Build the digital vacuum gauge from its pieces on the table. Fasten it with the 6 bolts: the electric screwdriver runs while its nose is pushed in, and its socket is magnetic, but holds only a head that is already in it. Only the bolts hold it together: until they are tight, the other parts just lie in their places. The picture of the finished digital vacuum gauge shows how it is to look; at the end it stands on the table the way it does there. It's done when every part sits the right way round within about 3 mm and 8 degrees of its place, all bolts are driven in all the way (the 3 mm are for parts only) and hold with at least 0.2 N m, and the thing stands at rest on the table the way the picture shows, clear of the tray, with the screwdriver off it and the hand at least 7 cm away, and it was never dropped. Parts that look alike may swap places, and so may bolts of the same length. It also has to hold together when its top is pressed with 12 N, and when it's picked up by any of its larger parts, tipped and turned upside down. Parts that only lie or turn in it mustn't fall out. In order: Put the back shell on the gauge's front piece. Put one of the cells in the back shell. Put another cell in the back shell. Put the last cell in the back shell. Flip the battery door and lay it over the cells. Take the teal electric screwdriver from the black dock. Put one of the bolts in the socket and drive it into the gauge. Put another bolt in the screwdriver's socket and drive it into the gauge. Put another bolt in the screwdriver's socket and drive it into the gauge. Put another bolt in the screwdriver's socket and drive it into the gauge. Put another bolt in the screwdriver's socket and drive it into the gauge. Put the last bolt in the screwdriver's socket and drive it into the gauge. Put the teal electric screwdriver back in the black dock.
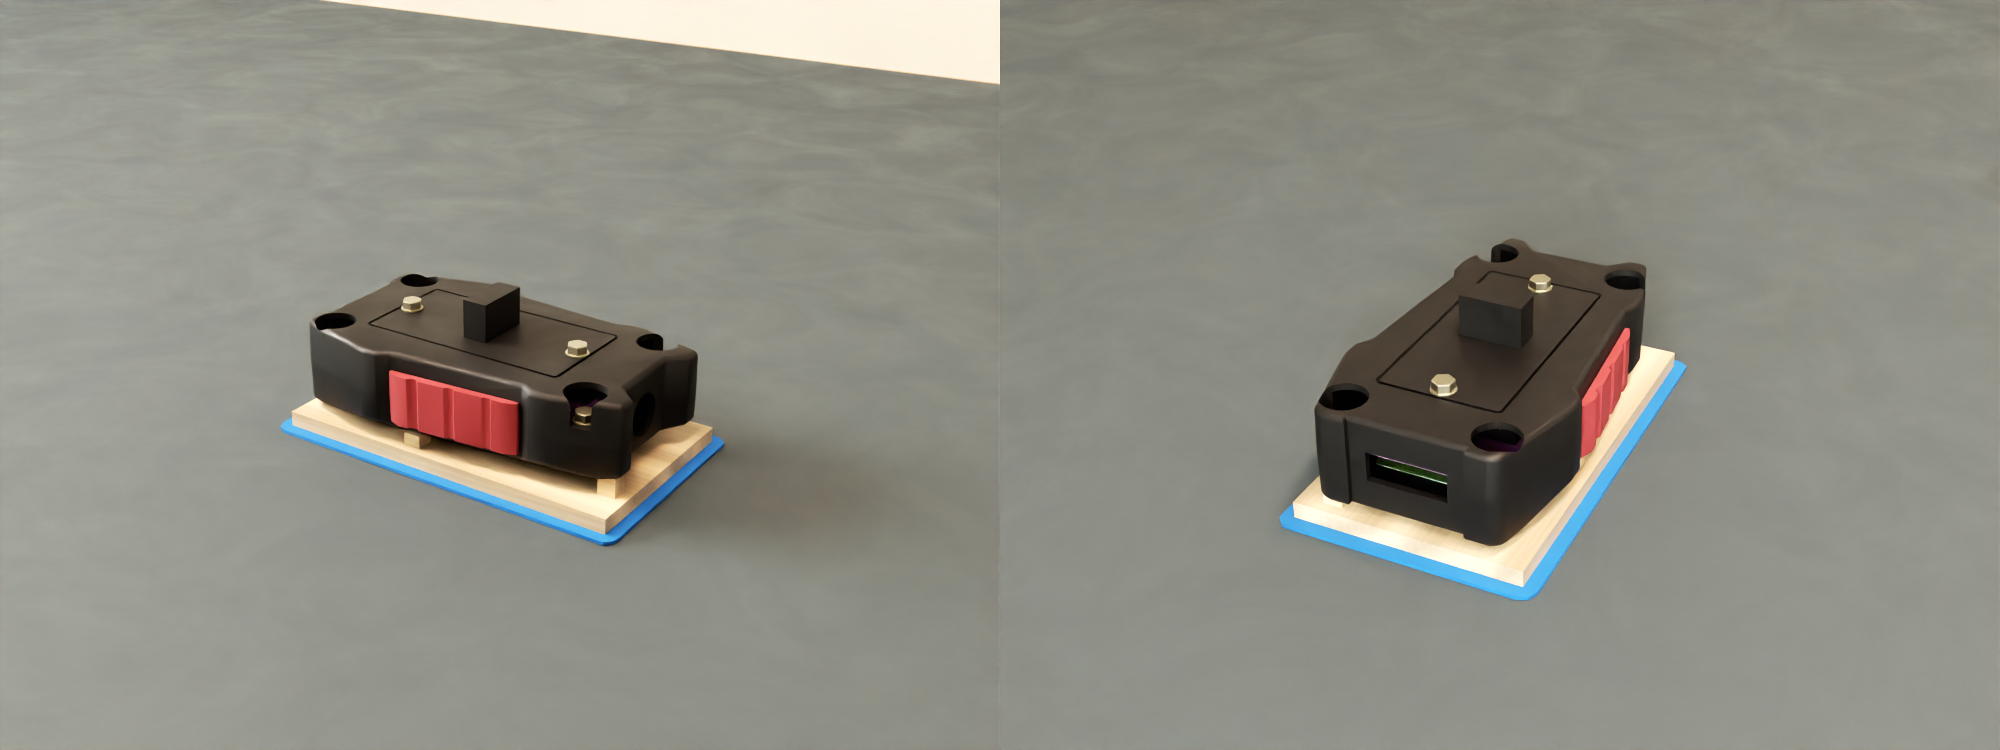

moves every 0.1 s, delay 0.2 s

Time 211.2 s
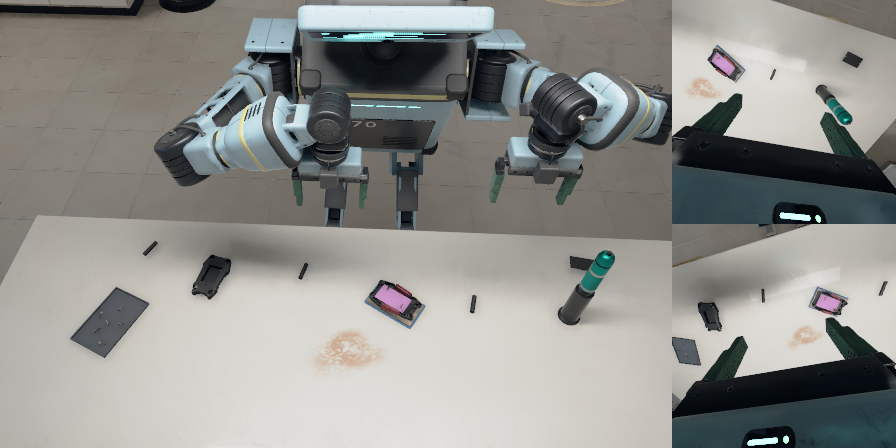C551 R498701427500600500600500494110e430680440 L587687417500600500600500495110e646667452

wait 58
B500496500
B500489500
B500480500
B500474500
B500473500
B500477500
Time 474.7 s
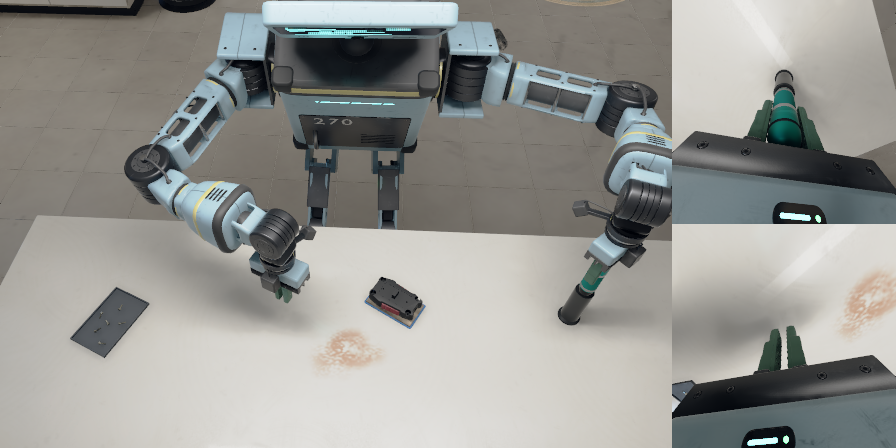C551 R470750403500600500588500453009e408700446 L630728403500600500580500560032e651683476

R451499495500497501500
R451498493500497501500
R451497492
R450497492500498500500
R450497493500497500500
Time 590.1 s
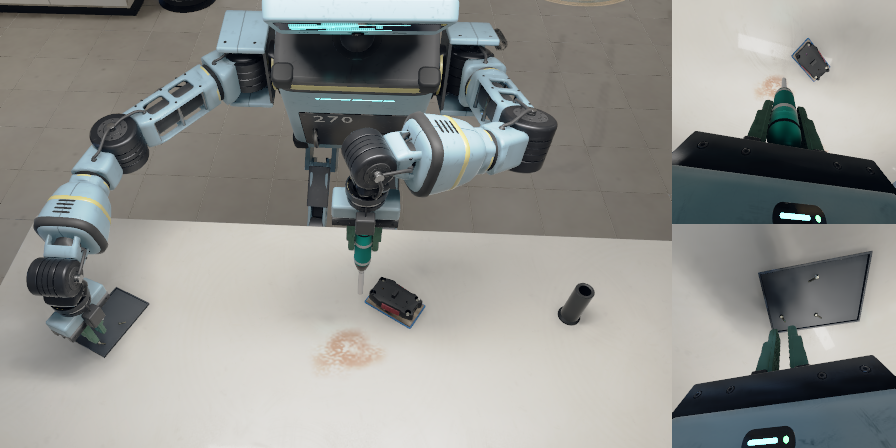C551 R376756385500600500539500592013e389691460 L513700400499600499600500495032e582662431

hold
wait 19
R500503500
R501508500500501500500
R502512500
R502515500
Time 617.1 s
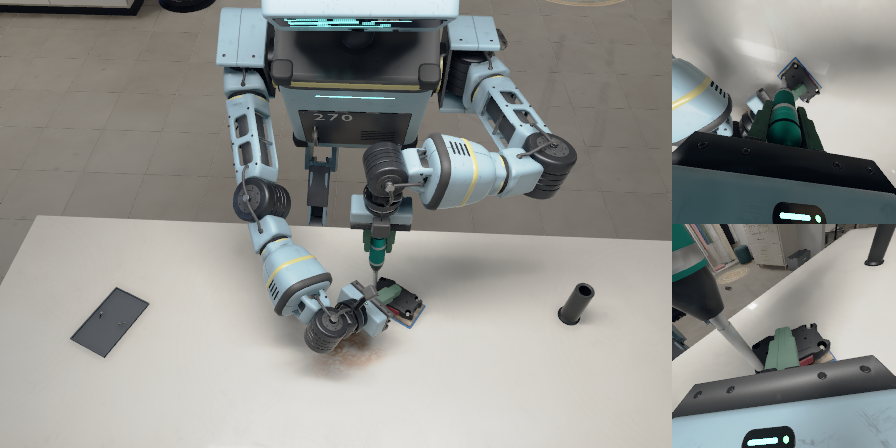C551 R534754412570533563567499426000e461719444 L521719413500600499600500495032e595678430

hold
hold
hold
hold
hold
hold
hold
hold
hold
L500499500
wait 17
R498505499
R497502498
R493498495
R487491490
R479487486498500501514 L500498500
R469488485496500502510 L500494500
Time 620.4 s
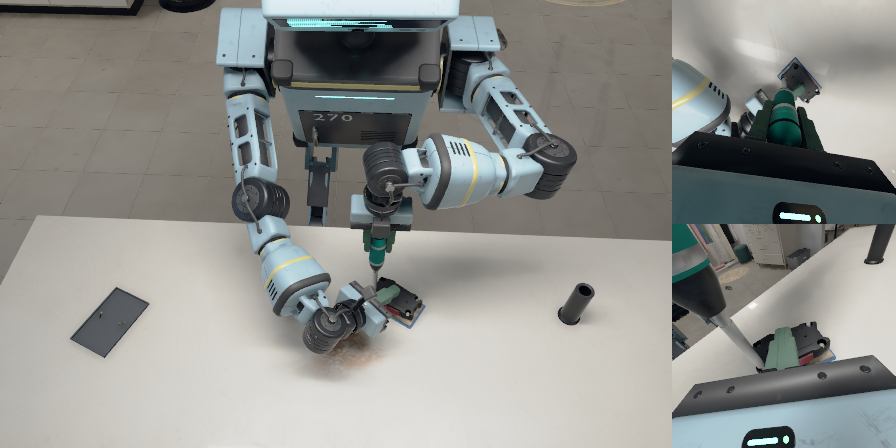C551 R533754411570533563567500426000e460718443 L521719413500600499600500495032e595678430

R460492487495499504512 L499487499
R453497492493499505500 L497477496e495482500
R449501497491498506500 L495469493e493470502
R446503499490498507500e450499505 L493465488
R447502499489498506500 L490467482e482475501
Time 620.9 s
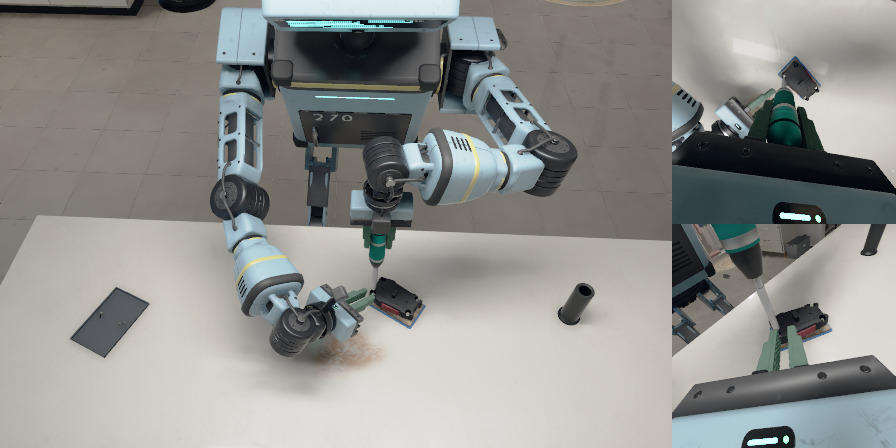C551 R515749404568542560567498426012e447715441 L521714412500600499600500495032e594675430

R446509500490498507500e455502508 L487480478e478477501
R447502496489498507500 L485482477e478475502
R447510501491498508500 L489496483500500499500
R447502499490497507500 L492494488
R446505499491497507500
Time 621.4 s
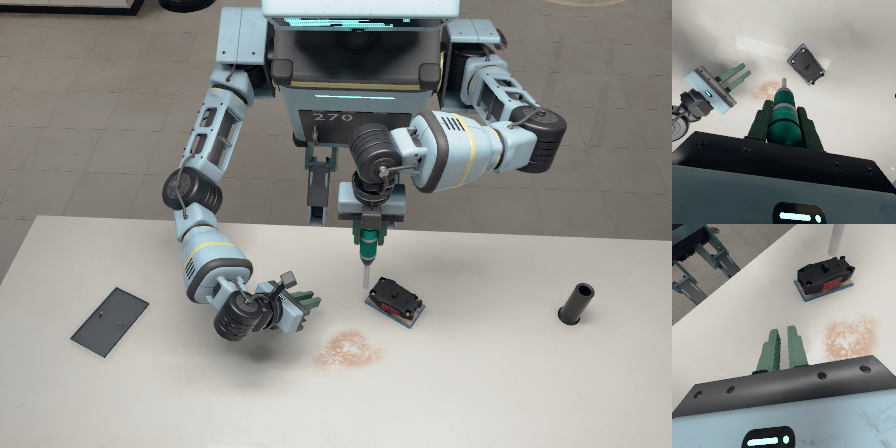C551 R486752404559562553570493429012e422714446 L515701403500600500600500495032e585662431

R445504498491497507500
R445503498490497507500
R446503498490497508500 L500499500
R447503497491497508500
R448503497491497508500
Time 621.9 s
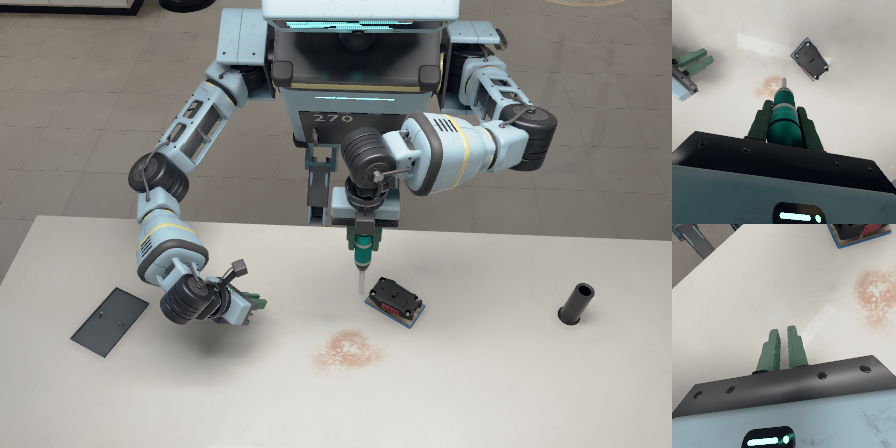C551 R457753403547577542575490435012e404710453 L513699400500600499600500494032e582661431

R448502498490497508500
R447501498490497508500
R446500497491497508500
R446501496491497508500e483487515
R446502496491497508500
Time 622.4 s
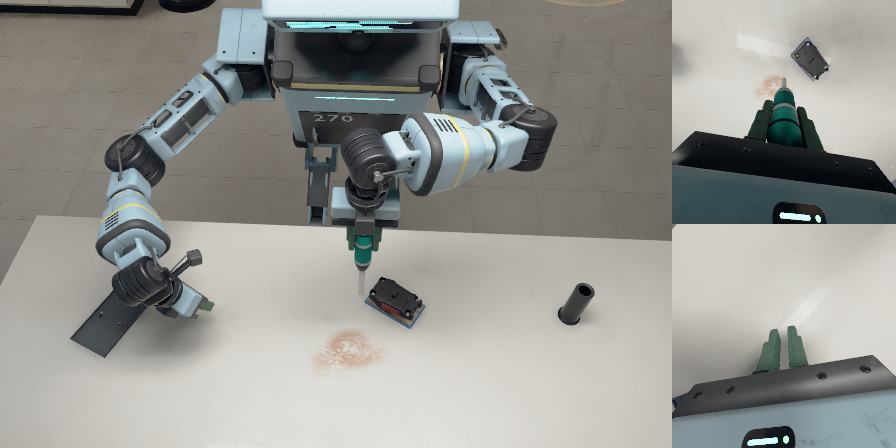C551 R428755402533590529580490441012e392705461 L513699400500600499600500494032e582661431

R445502498491497508500
R444503500492496509500
R445502499491496509500
R447501497491497509500
R449501497492497508500
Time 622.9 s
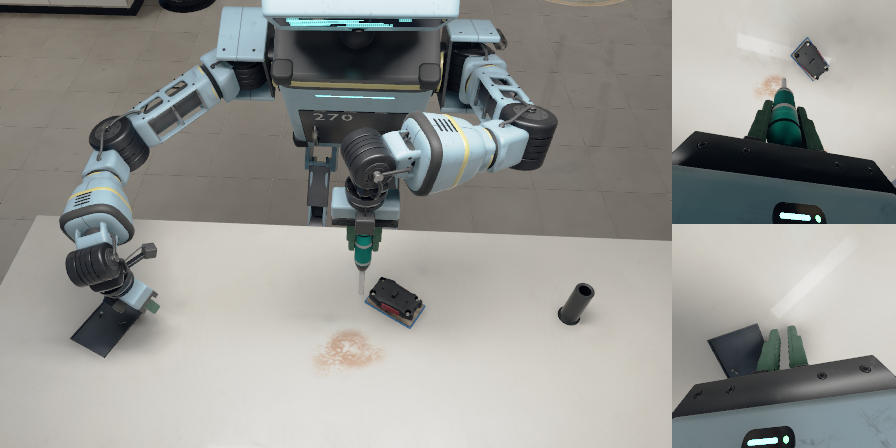C551 R398755401517597516585494447012e383700470 L513699400500600499600500494032e582661431

R454501498493497508500
R462501499494498507500
R473501499495498505500
R484500500
R494500500
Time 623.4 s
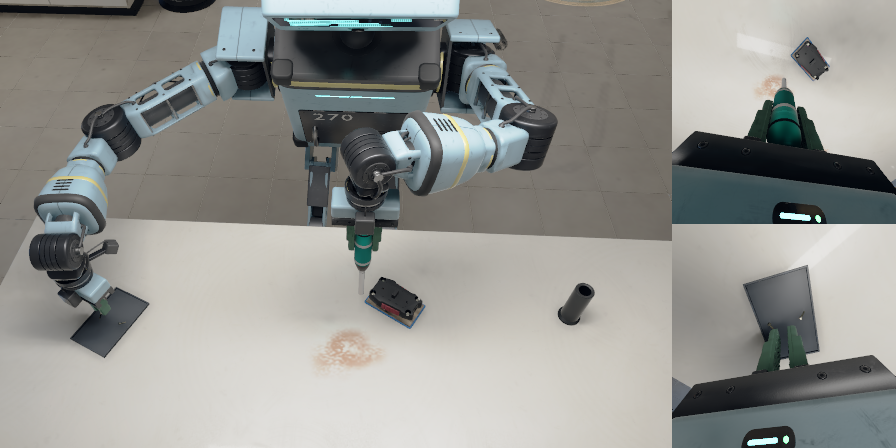C551 R373756400502600503588499452012e379697476 L513699400500600499600500494032e582661431

hold
hold
hold
R500500500
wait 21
R500503500
R500507500
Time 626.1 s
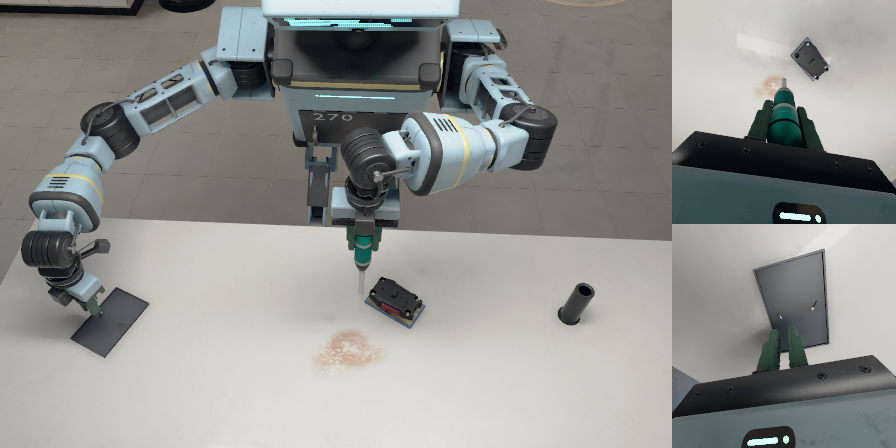C551 R369756400500600501588500453012e378697477 L513699400500600499600500494032e582661431

R500512500
R500516500500499501500
R500517501
R500516501
R499513501
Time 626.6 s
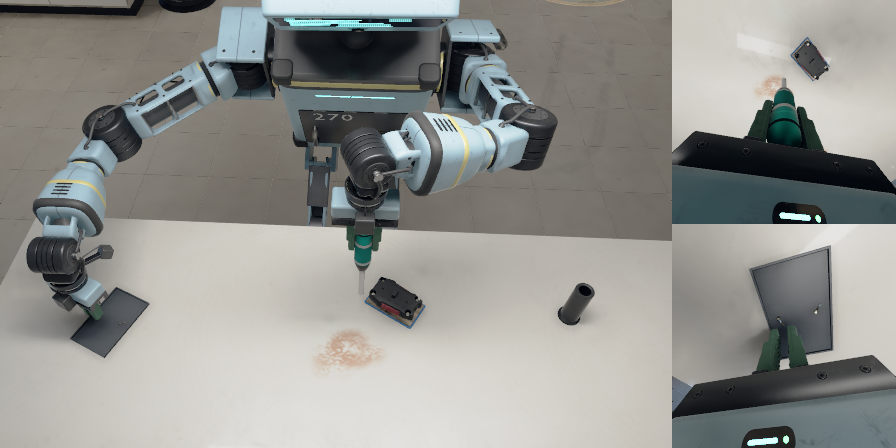C551 R369762400500600501589501454012e379699476 L513699400500600499600500494032e582661431

R499509500
R499505500
hold
hold
R500500500500500500495
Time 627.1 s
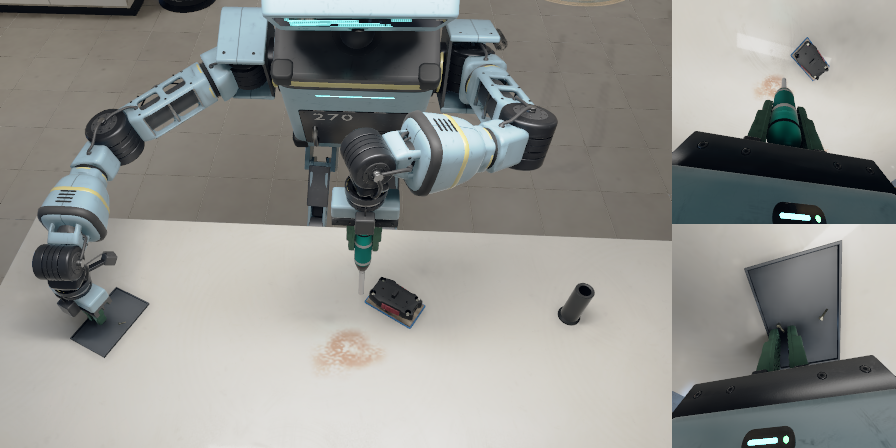C551 R369767400500600501589501454012e380701476 L513699400500600499600500494032e582661431

hold
hold
R501499502
R502499505
R502501505
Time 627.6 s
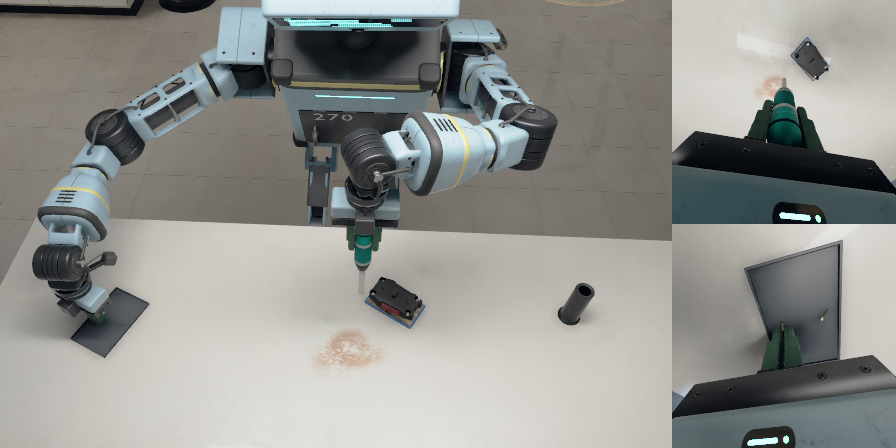C551 R369767400500600501589501454004e380701476 L513699400500600499600500494032e582661431

R501502502
R501502500
hold
R500501500500500500495
hold
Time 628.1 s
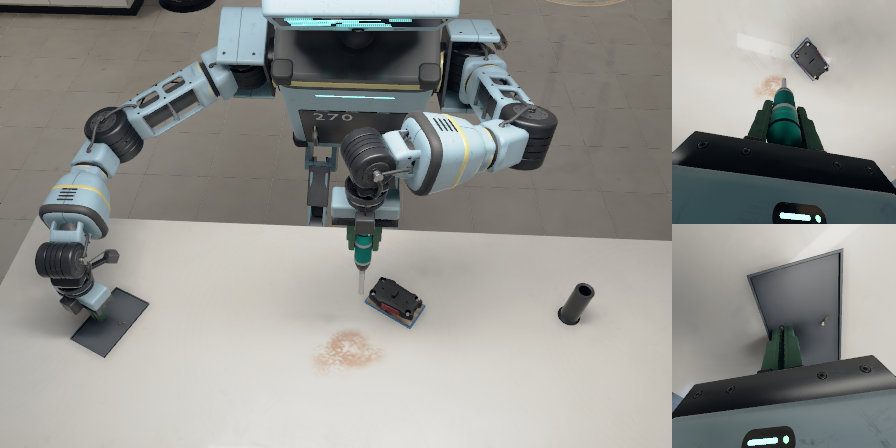C551 R369767402499600501589501454004e379701477 L513699400500600499600500494032e582661431

hold
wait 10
R500501500
R500498500
R501493500500501499500
R506485500499502497500
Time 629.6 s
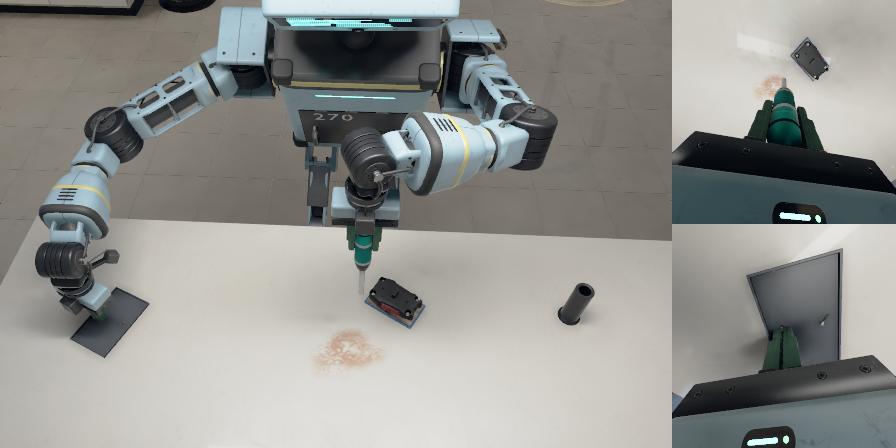C551 R369767402500600501589501454002e379701477 L513699400500600499600500494032e582661431

R512477500499504495500
R520473501500507491500
R528472501501509487500
R537477500502510485500
R544484500502511484500
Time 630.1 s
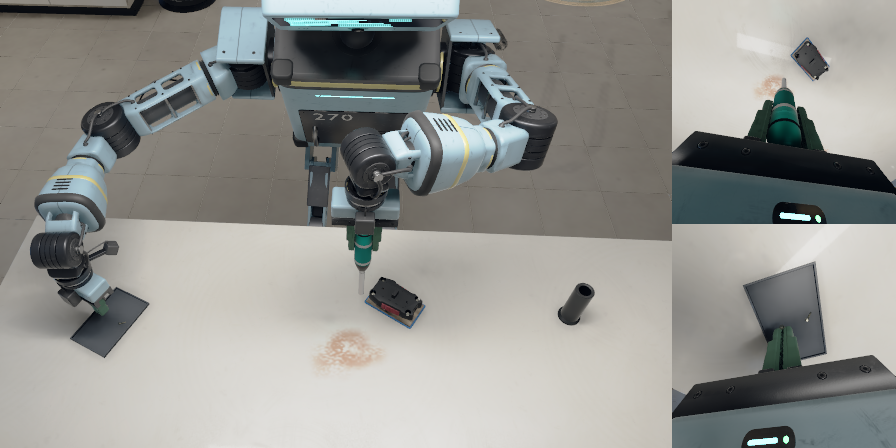C551 R373760402505600499587495450002e377698479 L513699400500600499600500494032e582661431

R552492501503512483500
R555496501503512483500
R557499500504512482500e501506501
R555499500505512482500
R555499500506511482500
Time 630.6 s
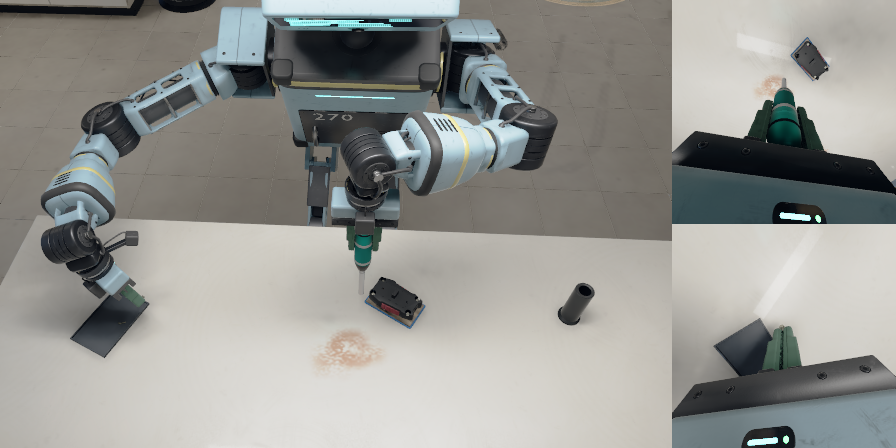C551 R399751402535594499568473432002e377700480 L513699400500600499600500494032e582661431

R557498499506511482500
R556497499506511482500
R555497500507510482500
R555497501508509482500
R555497501509509482500
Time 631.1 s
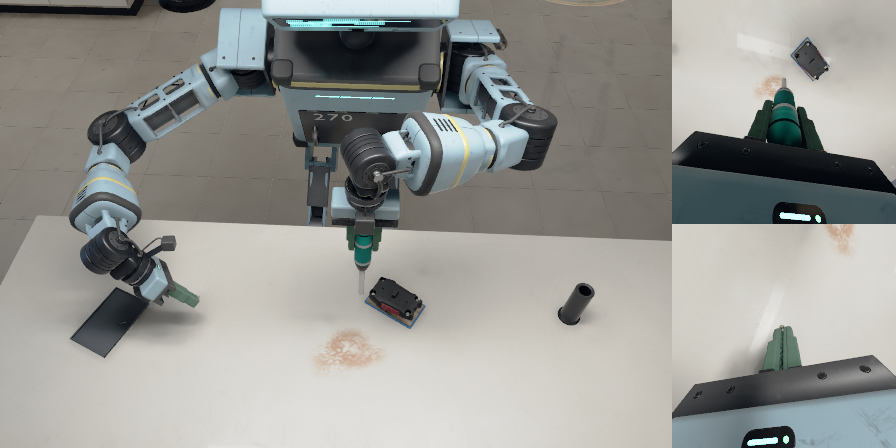C551 R429750401563577497541463416002e379705479 L513699400500600499600500494032e582661431

R554497501509508483500e510516494
R553497501509507483500
R554495501510507482500
R554495500511506482500
R553495499511505482500
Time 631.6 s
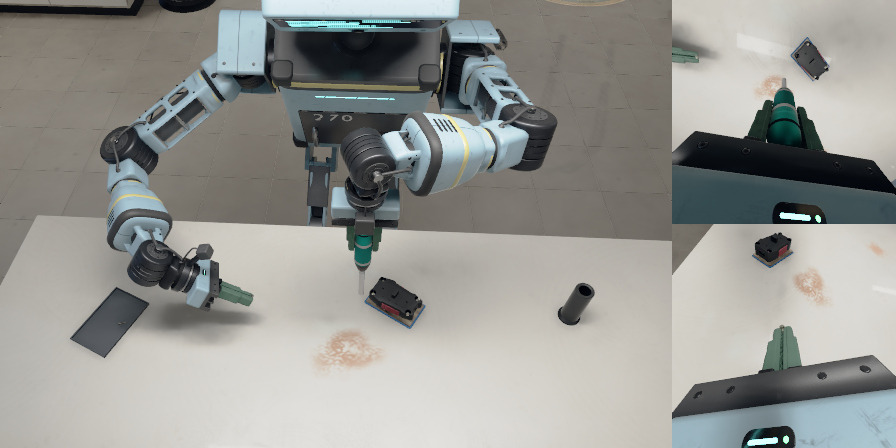C551 R458748401584554496516469406002e385714476 L513699400500600499600500494032e582661431

R553496499511505482500
R554496500511505483500e526523492
R553496500511504483500
R549496500510502485500
R545498500508501488500
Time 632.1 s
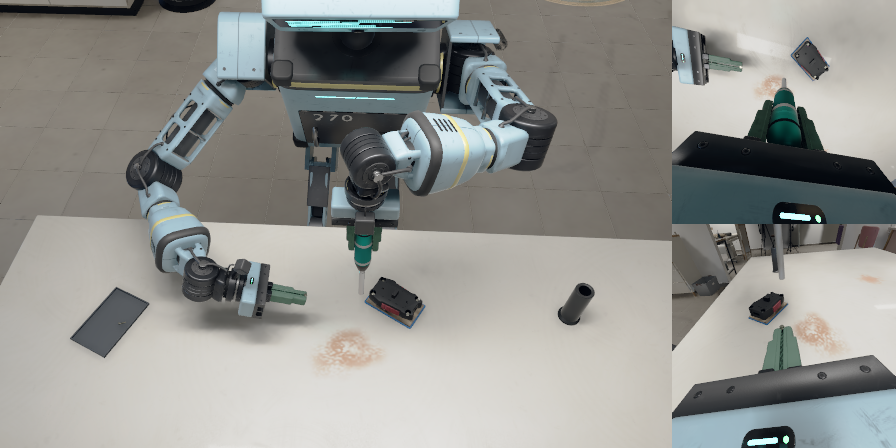C551 R484746401596527496500485401002e397727471 L513699400500600499600500494032e582661431

R538498499505501492500
R530499499503501496500
R520500499
R512500500
hold
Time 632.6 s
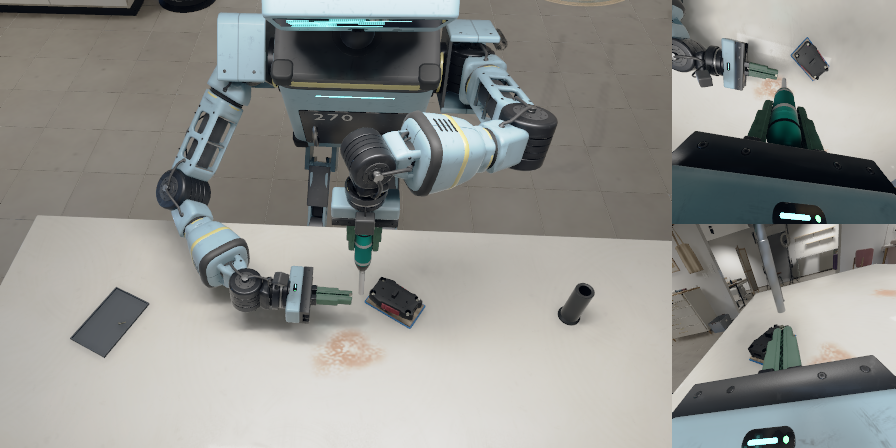C551 R510745400600505495495500400002e412736467 L513699400500600499600500494032e582661431

R501500500
R500500500
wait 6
R501499500
R502498499
R503497499
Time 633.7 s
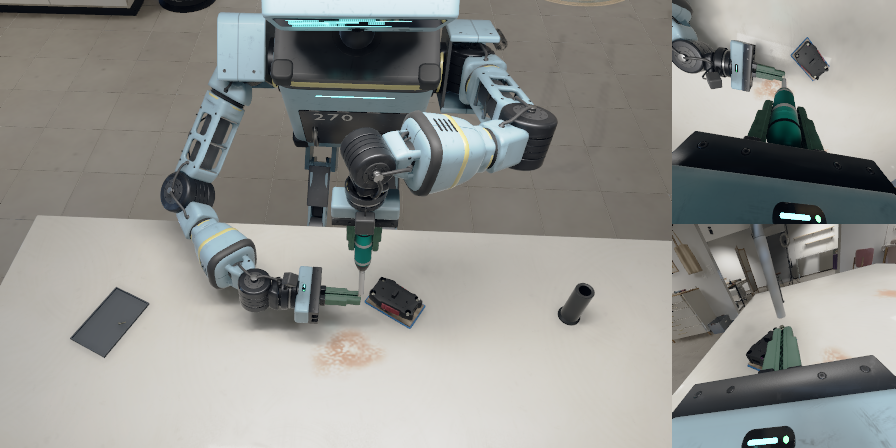C551 R513745400600506495495500400002e413737466 L513699400500600499600500494032e582661431

R502496499
R501495500
R500495500
R499496500
R499497499
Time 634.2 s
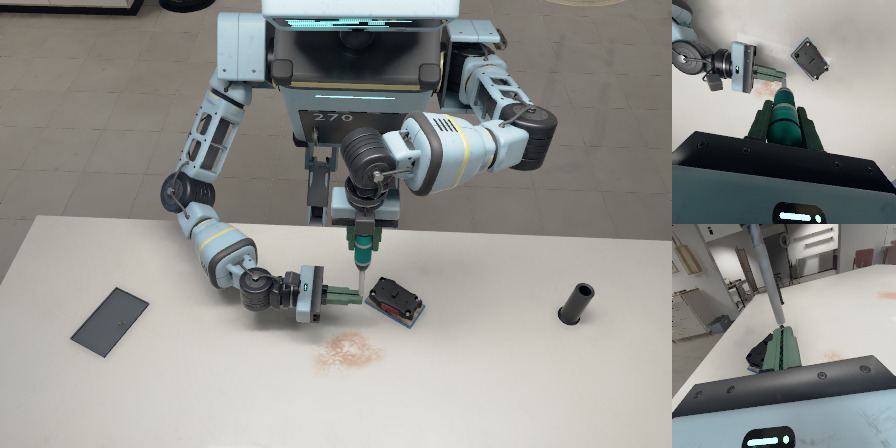C551 R514743400600506495495500400002e414736465 L513699400500600499600500494032e582661431

R500497499
R500495500
R500494501
R500493501
R501493500
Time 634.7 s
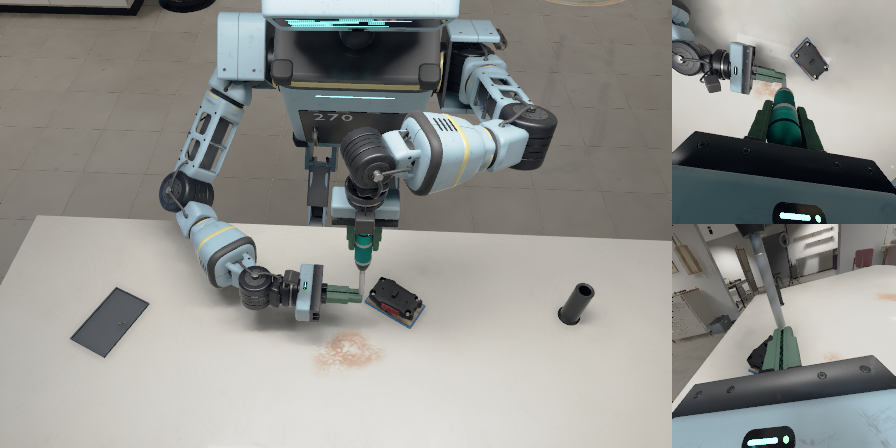C551 R514742399600506495495500400002e413735464 L513699400501600499600499494032e582660431

R501493500
hold
R500498500
R500501500
R500503500
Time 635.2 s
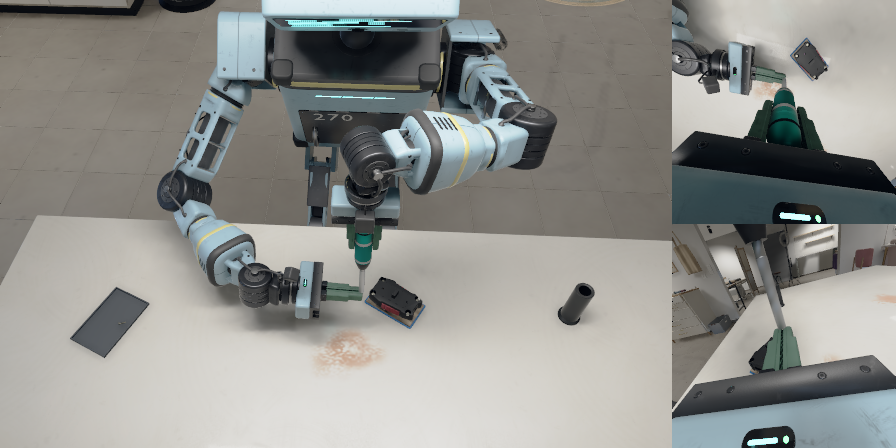C551 R514740399600507495495500400001e412734464 L513698400501600499600499494032e582660431

hold
R500500500500500499500
hold
hold
hold
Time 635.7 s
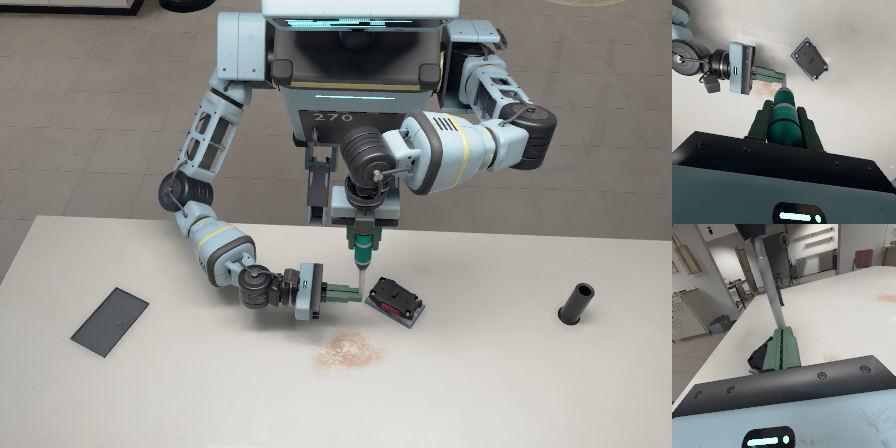C551 R514741399600506494494500400001e413735464 L513699400501600499600499494032e582660431

hold
hold
hold
R500499500500500500515
hold
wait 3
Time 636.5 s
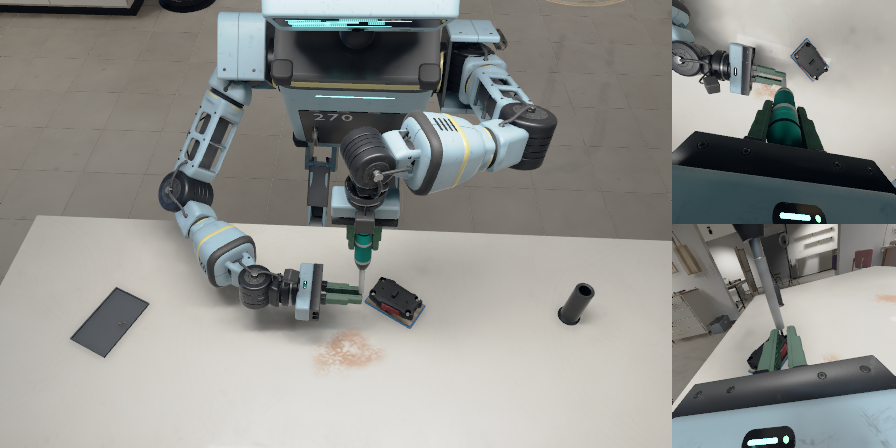C551 R514741399600506494494500400010e413735464 L513699400500600499600500494032e582661431

R500502500
R500504500
R499506501
R498508501
R498512501
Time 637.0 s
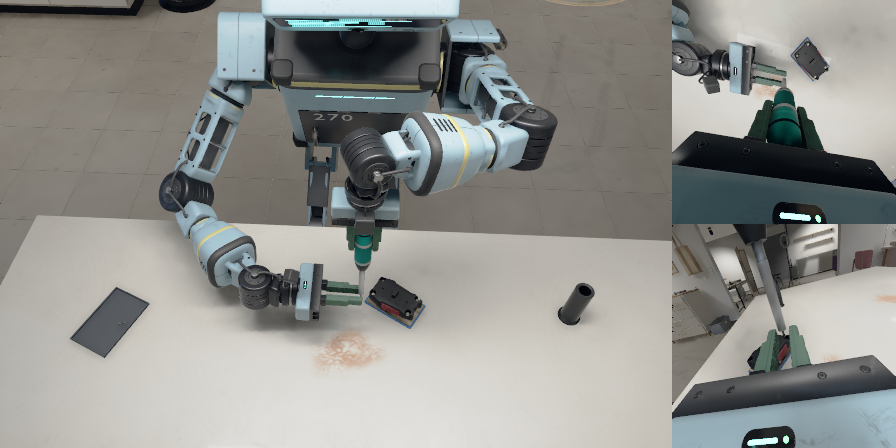C551 R514741399600506494494500400016e413735464 L513699400500600499600500494032e582661431

R500515503500499502493e500501500 L501500501
R505516508499496506500 L506503502
R512515512499494510489 L513506504
R522514519499491515500 L523510507
R527512524498489520500 L530514510
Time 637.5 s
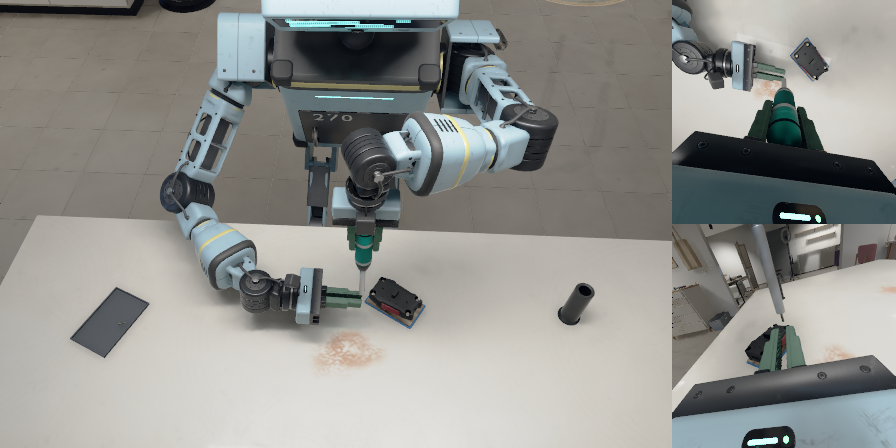C551 R513747400600508496496500400008e413736465 L513700400500600499600500494032e583661431

R526510524498488520500 L536518511e539510507
R522510521498489518500 L537520511
R516508515499492513500 L533520510
R509506511500495509500 L527519508
R503502505 L519512506
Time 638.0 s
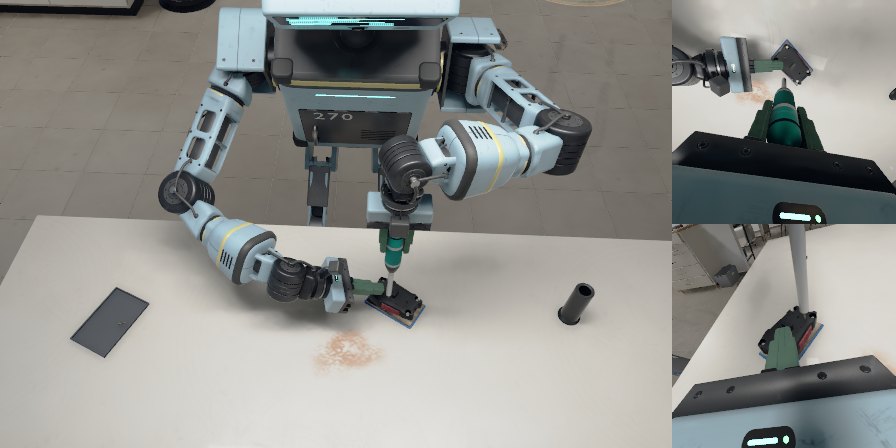C551 R525753411592537513514499401000e418724454 L528707404500600498600500494032e601666433

R501500502 L512508503
L505503501
hold
hold
hold
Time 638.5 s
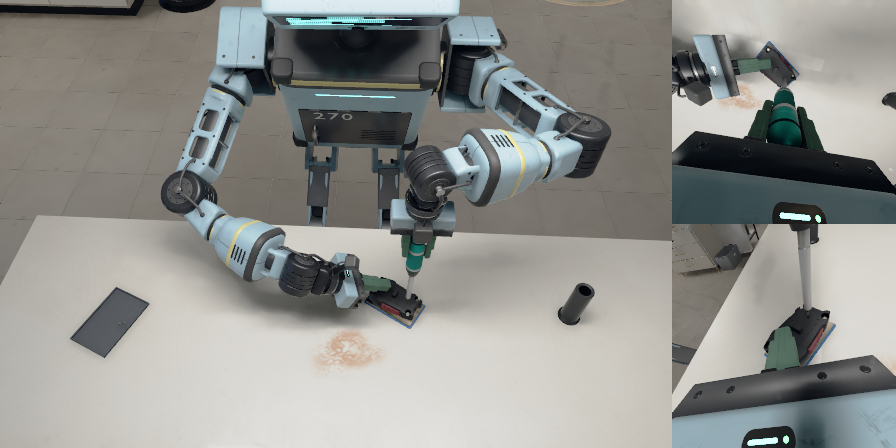C551 R529755415586547518521500402000e420722451 L539715407500600499600500494032e610671436

hold
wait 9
L499500500
L499501500
L499502500
L500502500
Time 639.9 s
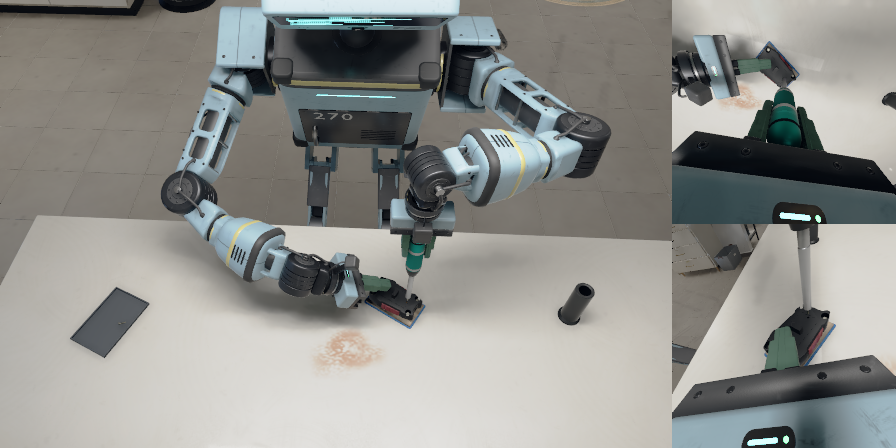C551 R529755415586547518521500402000e420722451 L539715407500600499600500494032e610671436

L500502500
L500502500
L500503500
L500503500
L500499500
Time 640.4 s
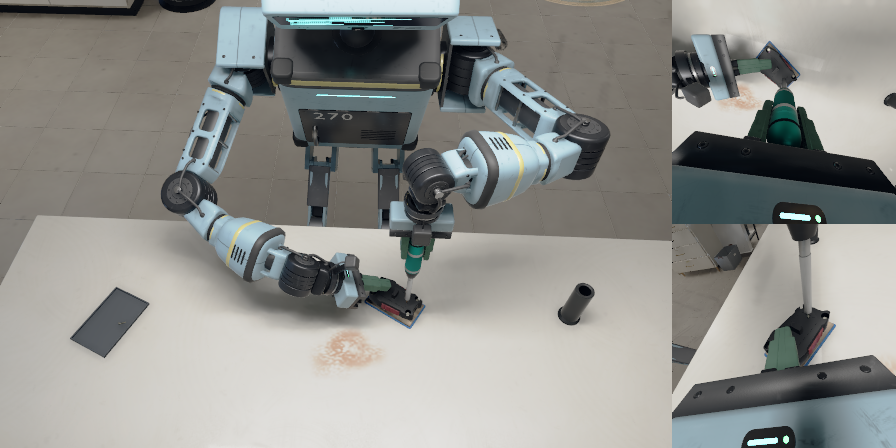C551 R529755415586547518520500402000e420722451 L539717407500600499600500494032e610672436

hold
hold
hold
hold
hold
hold
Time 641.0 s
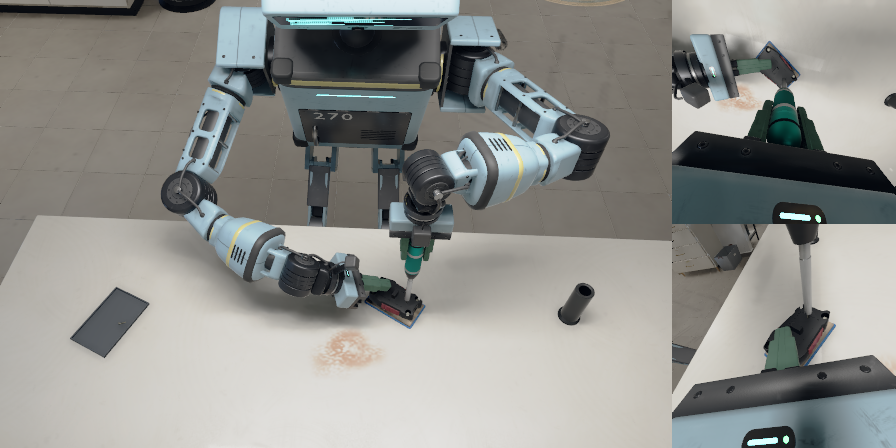C551 R529755415586547518521500402000e420722451 L539717407500600499600500494032e610672436

hold
L501500501
L501501501
L500501501
hold
L498501500
L499501499
L500501498
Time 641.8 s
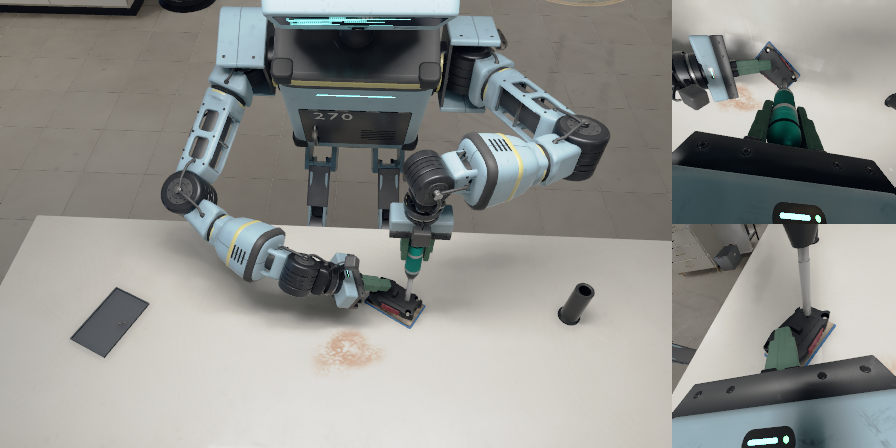C551 R529755415586547518521500402000e420722451 L539718407500600499600500494032e610672436

hold
L501500500
L501501501
hold
L500501501
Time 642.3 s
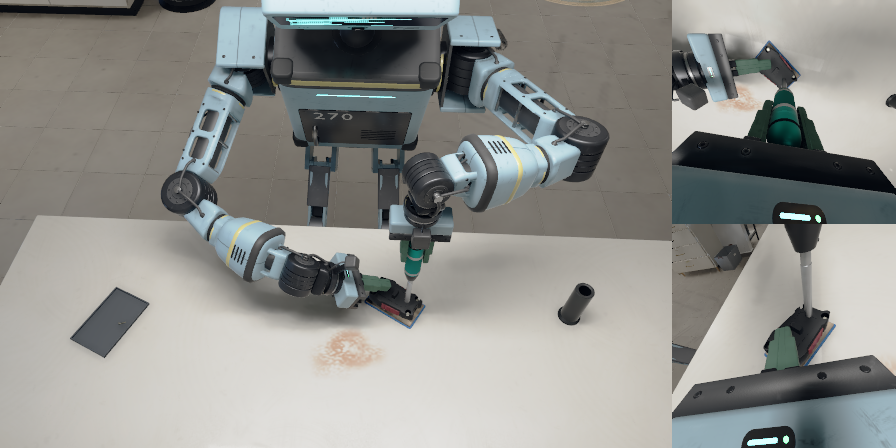C551 R529755415586547518521500402000e420722451 L539719407500600499600500494032e610673436

hold
hold
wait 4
Le495539496
hold
hold
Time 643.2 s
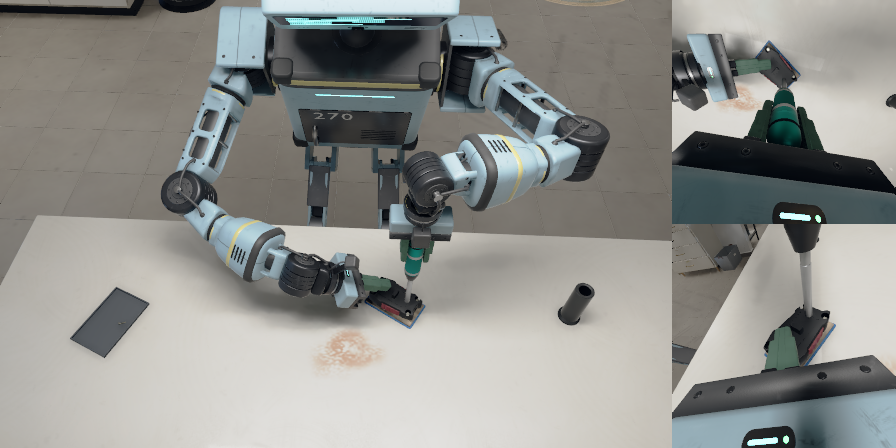C551 R529755415586547518521500402000e420722451 L539719407500600498600500494032e610673436

R500502500 L500502500
R500504500 L500504500
R500506500
R500507500 L500504500
R500506500 L500505500
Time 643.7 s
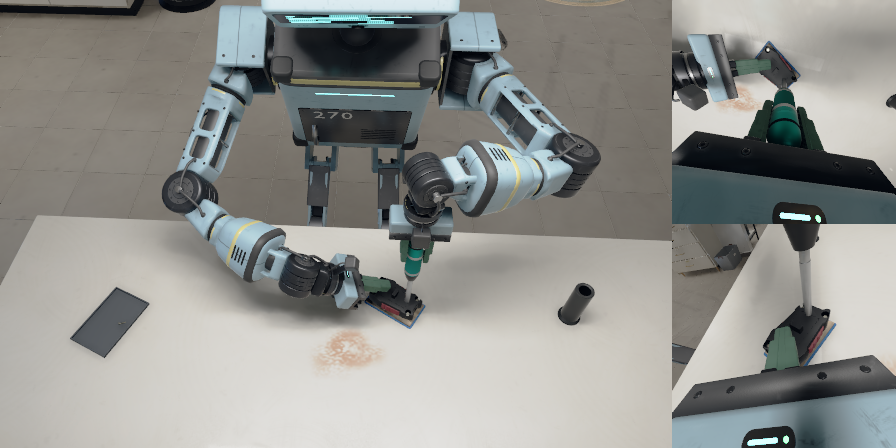C551 R529756415586547518520500402000e421722451 L539719407500600498600500494032e609683435

R500507500
L500505499
hold
L500505499
L500505500
